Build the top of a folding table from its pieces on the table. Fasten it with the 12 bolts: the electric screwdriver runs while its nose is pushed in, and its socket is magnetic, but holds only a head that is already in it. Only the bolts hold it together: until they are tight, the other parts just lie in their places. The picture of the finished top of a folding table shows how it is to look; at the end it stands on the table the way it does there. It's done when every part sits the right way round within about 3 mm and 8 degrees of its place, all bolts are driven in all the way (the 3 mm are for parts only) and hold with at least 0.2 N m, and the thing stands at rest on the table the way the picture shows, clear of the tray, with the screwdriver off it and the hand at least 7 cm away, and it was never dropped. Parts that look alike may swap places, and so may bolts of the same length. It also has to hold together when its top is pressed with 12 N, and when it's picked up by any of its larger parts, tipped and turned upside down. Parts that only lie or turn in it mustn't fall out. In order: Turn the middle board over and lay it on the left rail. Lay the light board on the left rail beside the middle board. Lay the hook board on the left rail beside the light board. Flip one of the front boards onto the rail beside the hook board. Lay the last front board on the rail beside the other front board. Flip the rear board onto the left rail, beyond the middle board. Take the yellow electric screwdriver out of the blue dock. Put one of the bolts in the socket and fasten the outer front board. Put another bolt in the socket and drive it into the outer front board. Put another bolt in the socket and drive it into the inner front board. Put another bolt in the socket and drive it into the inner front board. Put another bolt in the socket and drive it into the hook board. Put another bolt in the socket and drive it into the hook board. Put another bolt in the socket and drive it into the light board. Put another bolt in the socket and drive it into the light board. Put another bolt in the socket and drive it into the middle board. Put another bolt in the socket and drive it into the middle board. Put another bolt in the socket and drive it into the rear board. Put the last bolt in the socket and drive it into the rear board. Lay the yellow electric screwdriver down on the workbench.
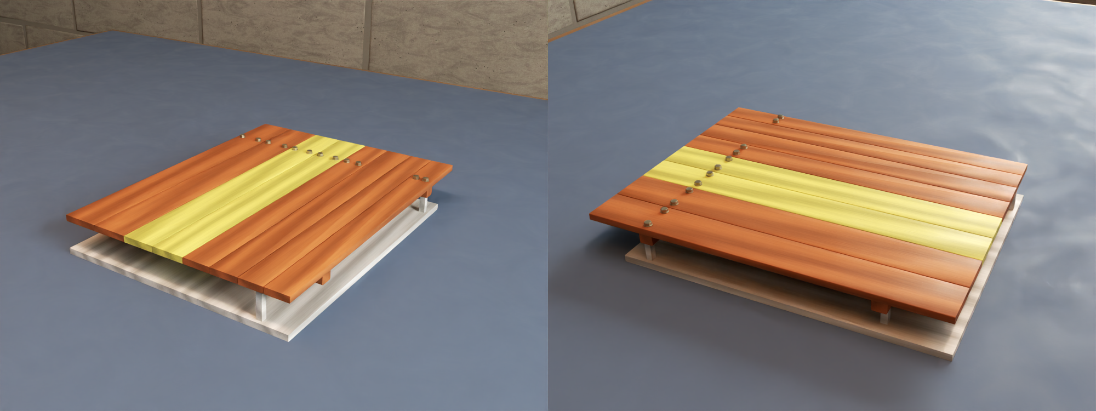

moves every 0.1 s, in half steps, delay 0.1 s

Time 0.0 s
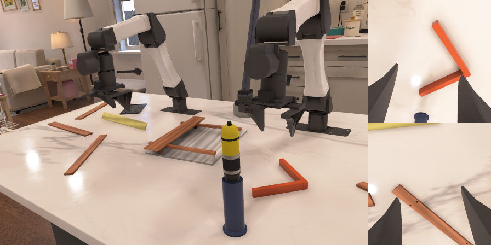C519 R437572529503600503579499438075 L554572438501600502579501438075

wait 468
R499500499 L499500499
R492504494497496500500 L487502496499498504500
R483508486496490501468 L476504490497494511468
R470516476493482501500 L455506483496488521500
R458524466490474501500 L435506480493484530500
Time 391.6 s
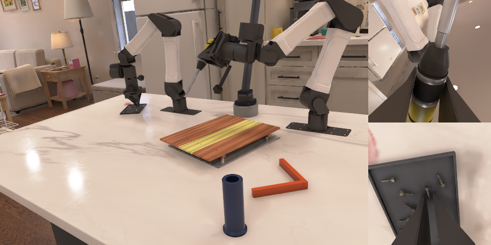C519 R436598623504600494600496491009 L509538529438495578434449444032

hold
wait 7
R500506500
R501510501
hold
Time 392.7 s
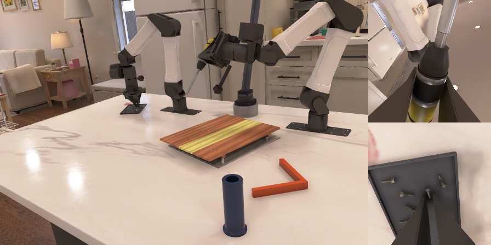C519 R436599623504600494600496491009 L509538529438495578434449445032

R500506500500500500497
hold
hold
R507508499500500497497
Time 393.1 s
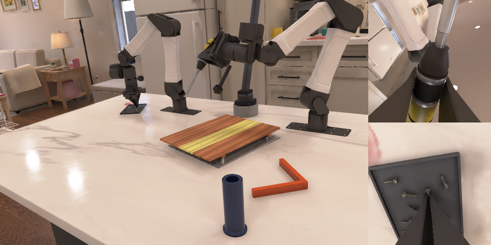C519 R435599623503600494600497491003 L509538529438495578434449445032

hold
hold
hold
hold
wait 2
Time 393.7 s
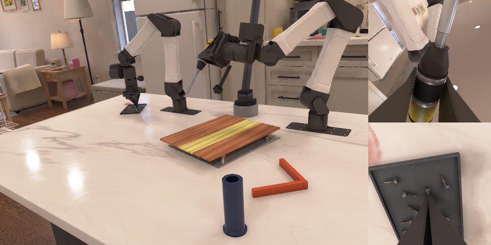C519 R435599623503600495600497491000 L509538529438495578434449445032

hold
R506506497500500497514
R506506497500500497510
hold
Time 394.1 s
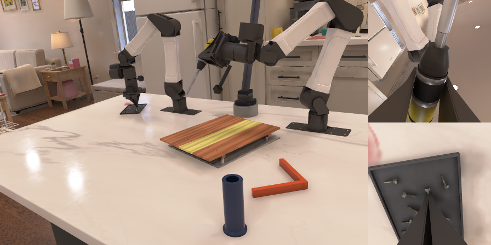C519 R435599623503600495600497491007 L509538529438495578434449445032

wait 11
R506502500
R506498500
R501488499500500500500
R500478500
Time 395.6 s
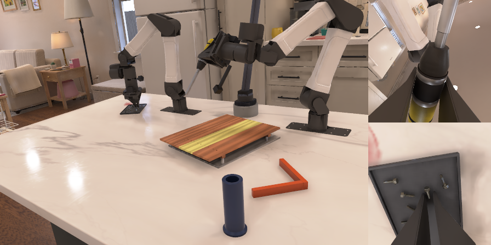C519 R436598623503600494600496491010 L509538529438495578434449445032

R496474501
R494478500
R496488501500500503500
R499494501
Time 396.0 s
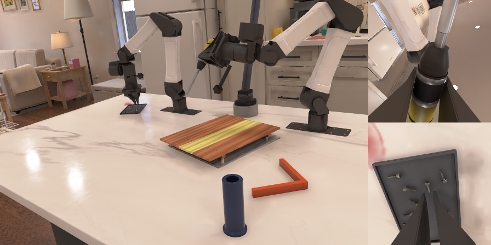C519 R435595623503600495600497491010 L509538529438495578434449445032

R500496500501500501500
hold
hold
hold
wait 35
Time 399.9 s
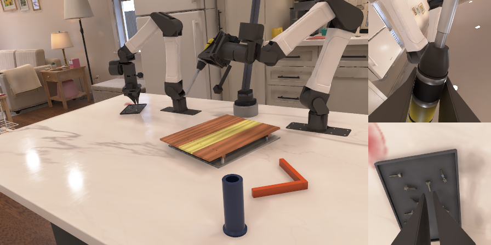C519 R435595623502600495600498491010 L509538529438495578434449445032

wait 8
R501500499500500500500
R501506499
R503514500
R503518500499500499500
R501518499
R501516499
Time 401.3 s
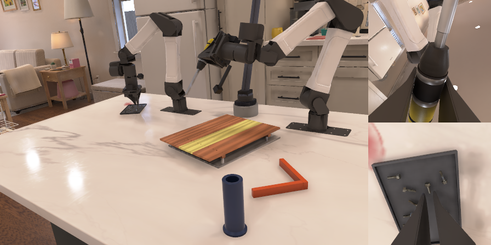C519 R435596623502600495600498491010 L509538529438495578434449445032

R503514500
hold
hold
hold
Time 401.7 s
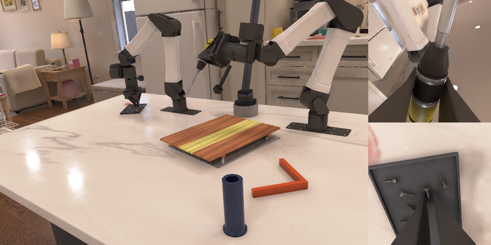C519 R435598623502600495600497491010 L509538529438495578434449445032

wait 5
R500504500
R497508500
R497510500
hold
R500508500500500500497
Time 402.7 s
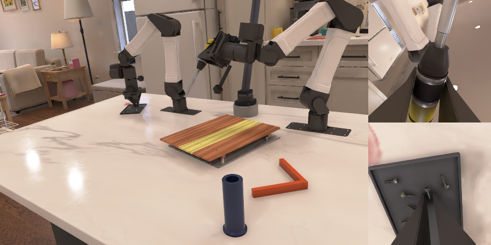C519 R435599623502600495600497491010 L509538529438495578434449445032

R500508500500500500505
R499508501499500499497
hold
R497508500500500500500
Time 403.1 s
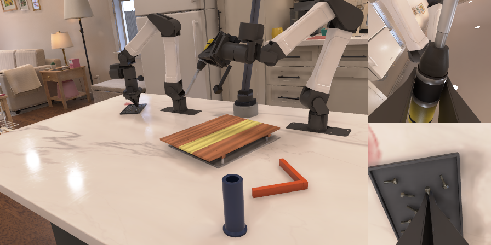C519 R435599623503600495600497491001 L509538529438495578434449445032

hold
hold
R499508501500500500505
hold
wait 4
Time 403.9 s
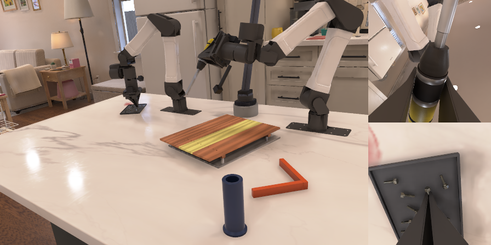C519 R435599623503600495600497491001 L509538529438495578434449445032

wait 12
R499506501
R499504501
R499498499
R499490499
R497480497500502500500
R492470489499504501500
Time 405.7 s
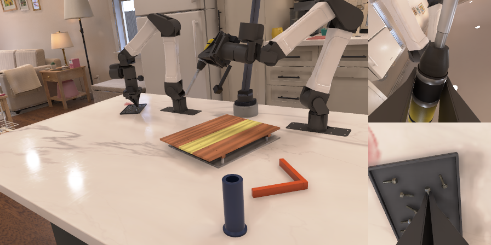C519 R436598623504600494600496491002 L509538529438495578434449445032

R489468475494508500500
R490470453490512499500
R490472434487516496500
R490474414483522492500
